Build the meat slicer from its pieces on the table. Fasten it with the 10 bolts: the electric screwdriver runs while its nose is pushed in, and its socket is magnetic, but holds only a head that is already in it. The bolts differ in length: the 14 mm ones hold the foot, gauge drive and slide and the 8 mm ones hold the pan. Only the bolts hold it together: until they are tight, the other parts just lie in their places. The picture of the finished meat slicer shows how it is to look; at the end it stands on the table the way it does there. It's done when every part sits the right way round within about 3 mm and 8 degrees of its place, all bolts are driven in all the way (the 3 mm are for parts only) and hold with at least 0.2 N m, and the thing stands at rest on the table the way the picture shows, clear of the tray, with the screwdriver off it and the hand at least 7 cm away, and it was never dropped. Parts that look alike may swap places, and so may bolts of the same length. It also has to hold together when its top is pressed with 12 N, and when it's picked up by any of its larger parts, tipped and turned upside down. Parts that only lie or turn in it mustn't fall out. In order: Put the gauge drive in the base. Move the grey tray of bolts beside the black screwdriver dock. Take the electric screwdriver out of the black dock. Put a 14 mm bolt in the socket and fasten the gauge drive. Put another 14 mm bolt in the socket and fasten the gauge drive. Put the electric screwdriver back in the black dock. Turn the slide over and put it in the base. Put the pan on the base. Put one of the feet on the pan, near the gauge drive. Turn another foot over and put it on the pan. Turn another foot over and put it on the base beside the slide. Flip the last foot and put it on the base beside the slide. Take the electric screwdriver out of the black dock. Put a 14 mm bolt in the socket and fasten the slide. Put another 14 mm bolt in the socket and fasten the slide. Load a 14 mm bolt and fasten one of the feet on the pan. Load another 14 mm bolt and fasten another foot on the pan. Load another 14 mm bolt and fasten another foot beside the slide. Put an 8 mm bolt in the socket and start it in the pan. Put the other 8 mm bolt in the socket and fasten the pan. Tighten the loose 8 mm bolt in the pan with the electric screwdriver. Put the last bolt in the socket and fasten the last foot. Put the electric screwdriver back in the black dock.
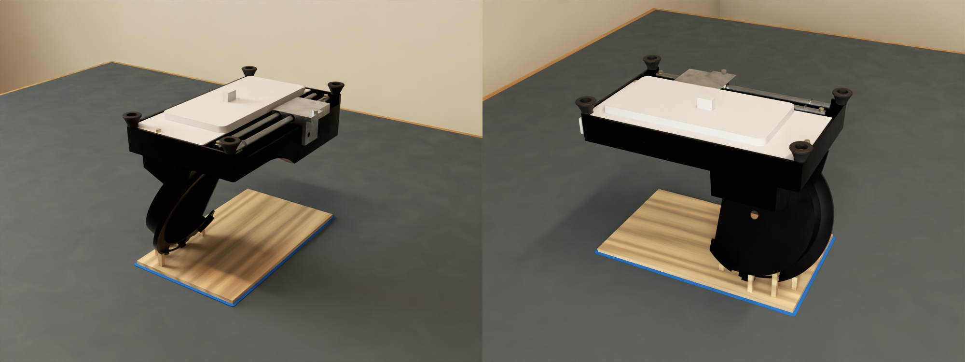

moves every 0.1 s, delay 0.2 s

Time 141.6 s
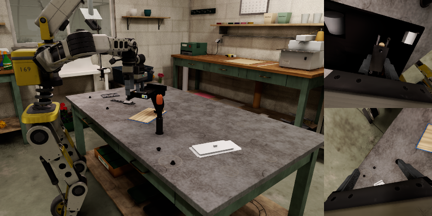C520 R464580525499600500504500600110e433521460 L467608621500600500452500413037e405538655

L500498499
L499500499
L500503500
L500504501
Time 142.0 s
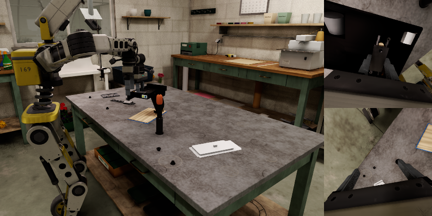C520 R464580525499600500504500600110e433521460 L467608621500600500452500413037e405538655

L500504501
hold
hold
hold
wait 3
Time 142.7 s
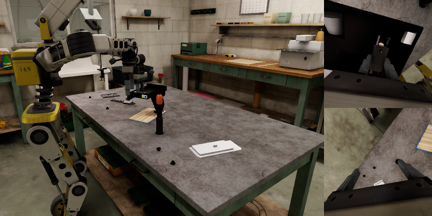C520 R464580525499600500504500600110e433521460 L467608621500600500451500413037e405538655

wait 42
L500503501
L500501501
L500499501
L500497501
hold
L501499500
L501502500
L500503500
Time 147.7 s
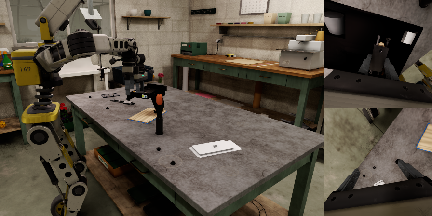C520 R464580525499600500504500600110e433521460 L467607621500600500452500412037e405538655

L500503500
L500504500
L500505500
hold
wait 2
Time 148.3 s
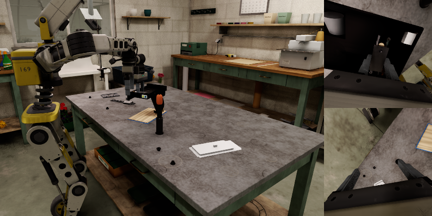C520 R464580525499600500504500600110e433521460 L467608621500600500452500412037e405538655

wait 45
L499504500
L499504499
L498503498
hold
L499501497
hold
L498499498
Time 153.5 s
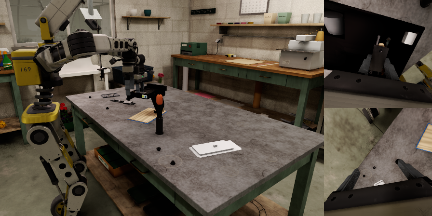C520 R464580525499600500504500600110e433521460 L467608621501600501451501413037e405539655

L498500499
L497500500
L497500501
L498501501500500501500
hold
L500501500
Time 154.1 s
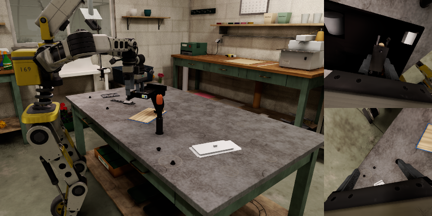C520 R464580525499600500504500600110e433521460 L467608621501600500451501413037e405539656

L501501499
L502501499
L502501498
hold
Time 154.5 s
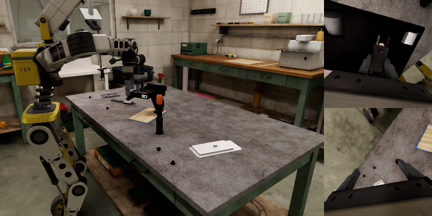C520 R464580525499600500504500600110e433521460 L467609621500600500451500413037e405539655

L501502499
hold
L500502500
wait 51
L500501500500500500514
L500501500500500500507
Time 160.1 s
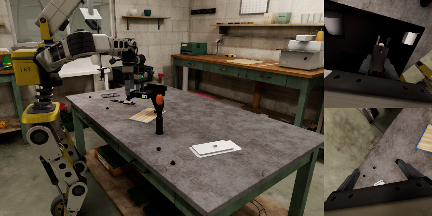C520 R464580525499600500504500600110e433521460 L467609621500600500451500413037e405539655

L500499500500500500495
L500496500
L500490500
L499481500
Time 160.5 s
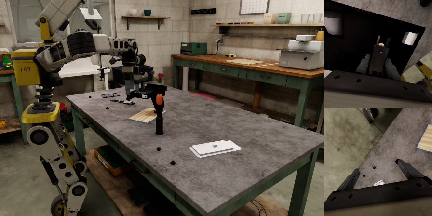C520 R464580525499600500504500600110e433521460 L467609621500600500451500413045e405539655

L499470500
L500460500
L500458500
L500463499
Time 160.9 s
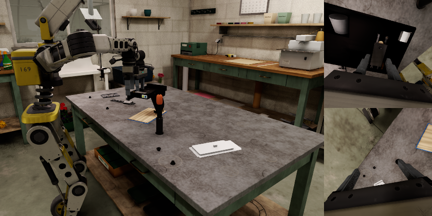C520 R464580525499600500504500600110e433521460 L467600621500600500451500413045e405535656

L500475499
L501489500
L501497500
hold
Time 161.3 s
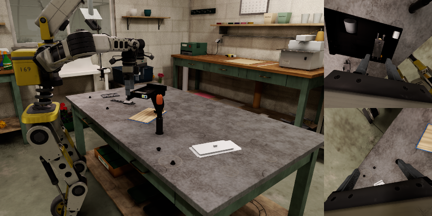C520 R464580525499600500504500600110e433521460 L467585620500600500451500413045e404529655

hold
hold
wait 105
R500500501 L499500501 B500500502
R501500503500499500500 L498500503 B500500507
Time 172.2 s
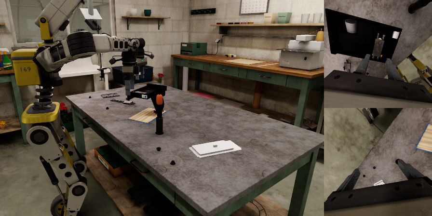C520 R464580525499600500504500600110e433521460 L467584620500600500451500413045e404528655

R502500506 L497500506500499500500e496496505 B500500513
R502500508500498500500 L496500509500498500500 B500500519
R502500510500497500500 L495500509500497500500 B500500524
R502500510500497500500 L494501509500497500500 B500500529
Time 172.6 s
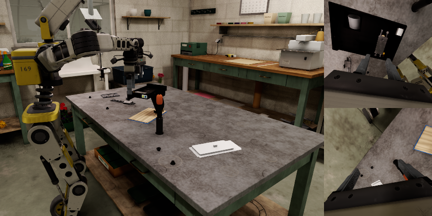C520 R465580530499600500500500600110e436520463 L464584625500600501455500411045e401528657

R501500510500498500500 L493500510500498500500 B500500535
R501500510500498500500 L493500510500498500500 B500500540
R501500510500498500500 L493500509500497500500 B500500545
R500500510500497500500 L493500508 B500500550
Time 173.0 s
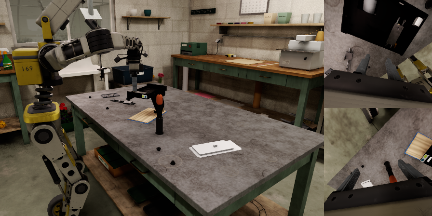C520 R468580546499600500486500599110e446519475 L454584640500600501467501405045e388527665

R500500510 L493500508500498500500 B500500554
R500499509500498500500 L493500507500498500500 B500500559
R499500508500498500500 L493500506500498500500 B500500563
R498500508500498500500 L493500505500498500500 B500500566
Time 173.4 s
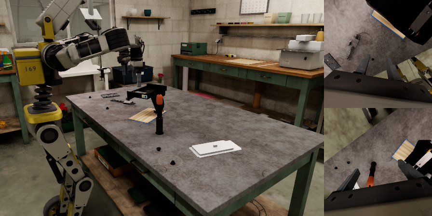C520 R467580569499600500467500594110e458518495 L436584659500600501486501401045e368528672

R498500507 L493500505500498500500 B500500569
R498500506500498500500 L493500504 B500500573
R498500506 L493500503500499500500 B500500576
R498500505501499500500 L494500502500498500500 B500500578
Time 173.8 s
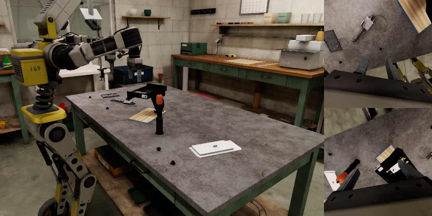C520 R461580596499600499446500584110e468518522 L409584676500600501510501401045e340528675

R498500504501499500500 L495500502 B500500580
R498500503 L496500501 B500500581
R498499503500499499500 L496500501499499500500 B500500582
R498499503 L497500500 B500500584
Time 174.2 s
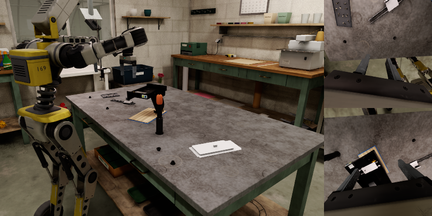C520 R446580624499600499426500567110e472518553 L375584688500600501536501407045e309528669

R498500502500499500500 L497500500 B500500584
B500500584
R500500500 B500500584
B500500583
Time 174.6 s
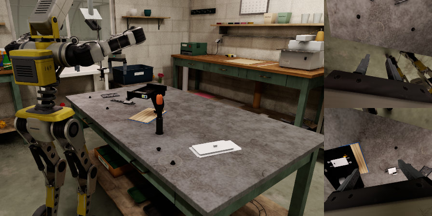C520 R425580648500600499410500545110e468517586 L339584690500600500559500419045e280528655

R501500499 L501500500 B500500582
L502500500 B500500580
R502500499501501500500 L503500501 B500500578
R503500499 L503500501500501501500 B500500576
